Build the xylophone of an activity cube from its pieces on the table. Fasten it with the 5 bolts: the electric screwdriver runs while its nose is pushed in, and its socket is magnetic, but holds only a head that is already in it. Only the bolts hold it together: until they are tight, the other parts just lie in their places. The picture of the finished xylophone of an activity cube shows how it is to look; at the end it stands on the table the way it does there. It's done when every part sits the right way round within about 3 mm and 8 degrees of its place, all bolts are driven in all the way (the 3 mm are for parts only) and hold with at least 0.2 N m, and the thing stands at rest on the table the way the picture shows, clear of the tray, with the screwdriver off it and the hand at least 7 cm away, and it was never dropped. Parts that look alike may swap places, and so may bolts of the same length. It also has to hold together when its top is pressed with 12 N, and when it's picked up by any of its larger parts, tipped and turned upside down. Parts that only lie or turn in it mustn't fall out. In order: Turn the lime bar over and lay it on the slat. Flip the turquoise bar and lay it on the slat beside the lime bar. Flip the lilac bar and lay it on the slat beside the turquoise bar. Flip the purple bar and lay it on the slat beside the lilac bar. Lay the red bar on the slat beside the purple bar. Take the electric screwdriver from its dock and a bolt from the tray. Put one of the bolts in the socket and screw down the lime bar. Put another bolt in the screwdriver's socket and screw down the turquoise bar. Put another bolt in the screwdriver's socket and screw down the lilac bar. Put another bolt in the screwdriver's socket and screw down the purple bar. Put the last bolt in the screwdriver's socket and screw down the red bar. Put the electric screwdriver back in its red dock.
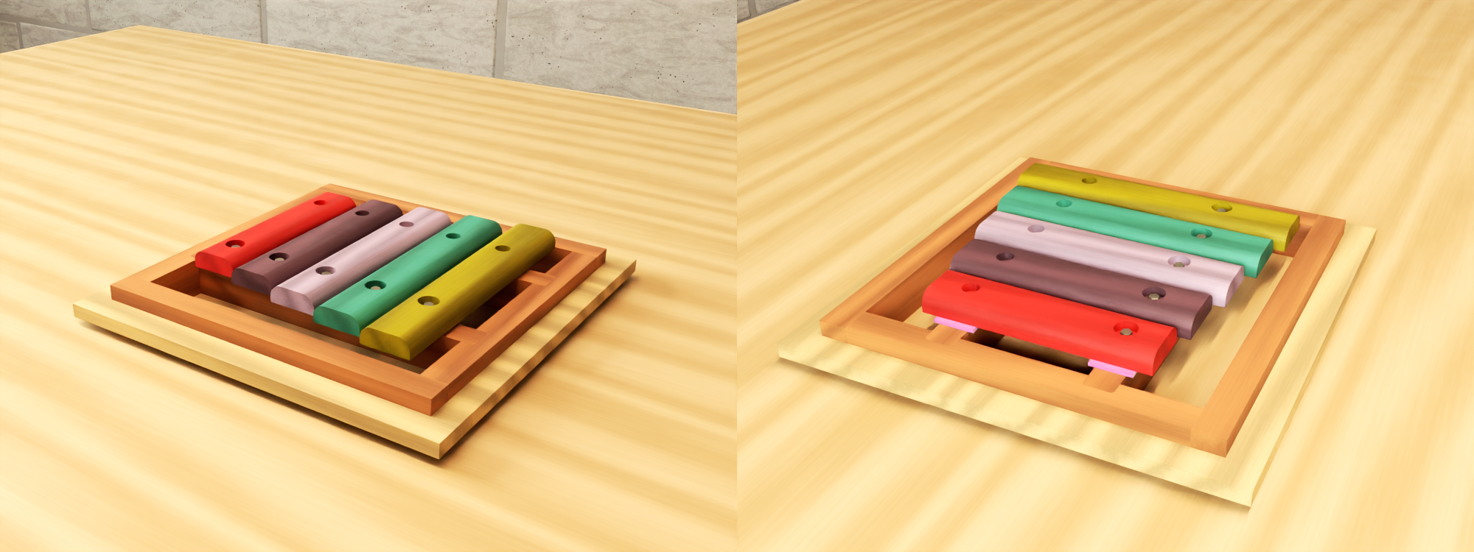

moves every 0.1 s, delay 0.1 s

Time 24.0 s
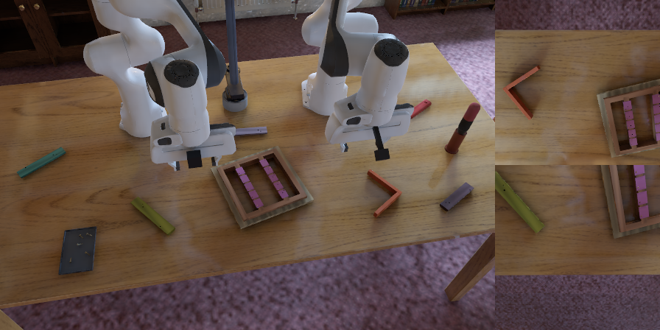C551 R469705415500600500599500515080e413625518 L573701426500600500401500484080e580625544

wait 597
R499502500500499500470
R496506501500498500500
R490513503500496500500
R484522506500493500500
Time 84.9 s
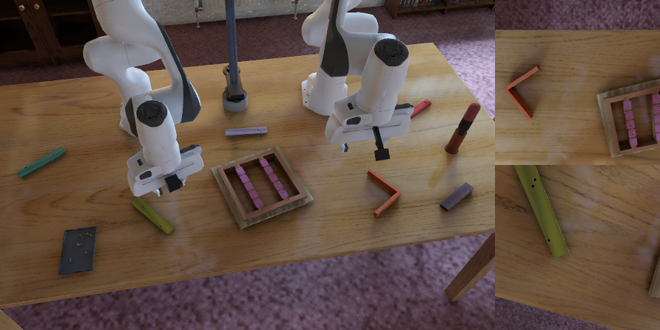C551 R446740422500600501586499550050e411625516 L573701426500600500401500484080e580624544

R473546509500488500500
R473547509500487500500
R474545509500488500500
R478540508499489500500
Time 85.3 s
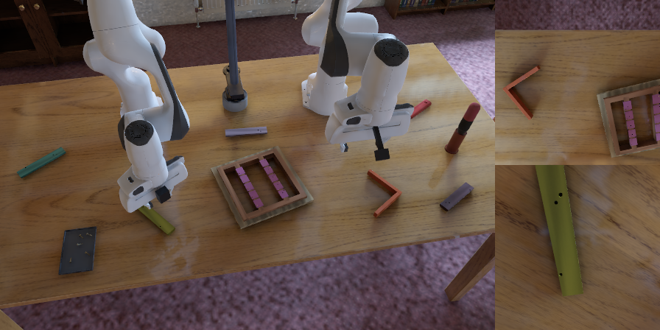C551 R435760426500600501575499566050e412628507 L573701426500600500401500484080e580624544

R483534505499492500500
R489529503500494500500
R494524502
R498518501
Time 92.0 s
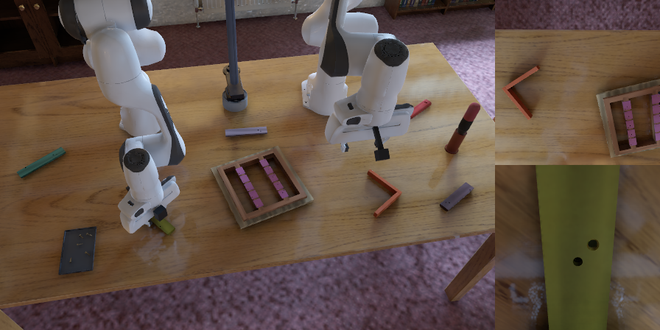C551 R428786428500600500567499574031e415641485 L573702427499600500401499483069e580624544

L469506505499486514500
L459510506500482519500
L450514507501479523500
R500496500 L447517508503477525500
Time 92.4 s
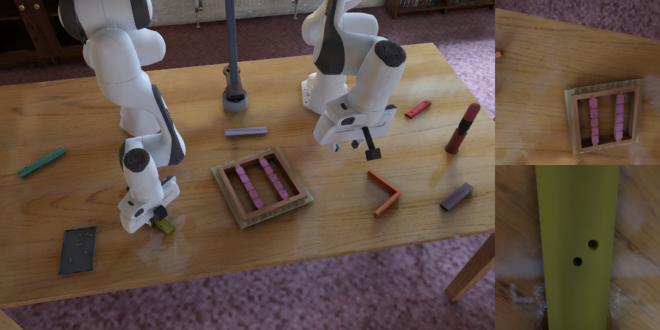C551 R428786428500600500567499574031e415641485 L561704428481598498408481465050e579624546

R501489500 L446519508505477526500
R502481499500501500500 L447519508508478527500
R502476500500503498500 L447518509509480527500
R503478501501508495500 L447517509511481527500
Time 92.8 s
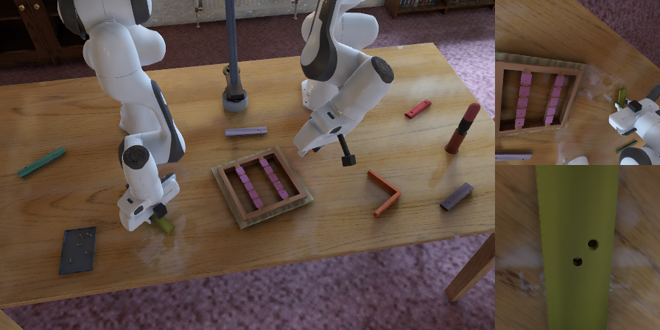C551 R428782428500600500567499574031e414638489 L538712432448585493437456436050e577624545

R505484502503513491500 L447519508513482528500
R508488503505519487500 L448522507514484528500
R509487503507525483500 L448525508515486528500
R511487504510527481500 L448525508517488529500
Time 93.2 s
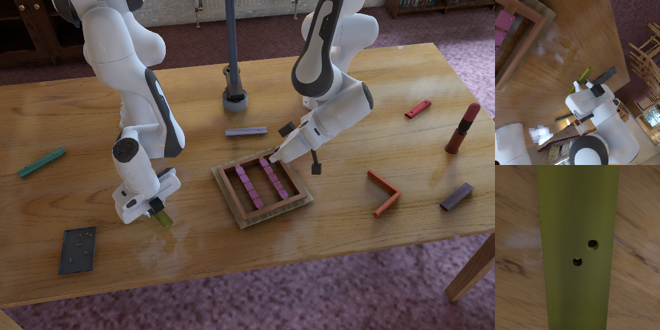C551 R431775429513599502579489560031e409634494 L516720435421561488476452415050e574626539

R512487504512528481500 L449524508518489529500
R513487505514527482500 L450523509519491529500
R513487505516526482500 L451523510519494528500
R513487504518525481500 L458522508517496525500
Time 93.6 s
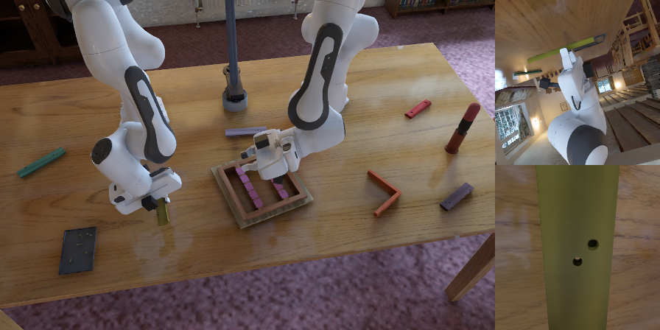C551 R435769431540591507589459521031e405632497 L494730439405528485507474404050e571632525

R513486503520524481500 L466519506513498521500
R513486503522523482500 L471513502509499514500
R513487504523522483500 L473507499505500508500
R512488504525520483500 L476501498502500504500
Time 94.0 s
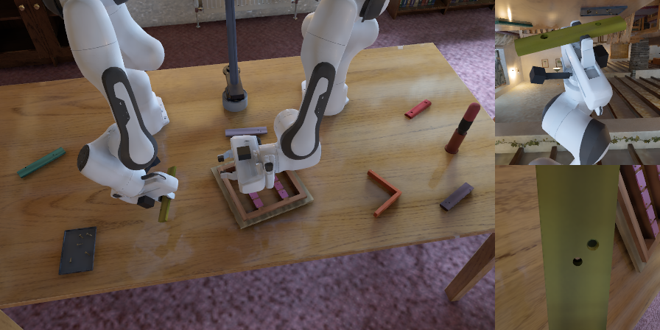C551 R441764433565575511575438476031e401631498 L479738441401503484516497401050e568642512

R512488504526518483500 L484501498
R511488504528516483500 L491500499
R512488504529514483500
R512487504530513483500
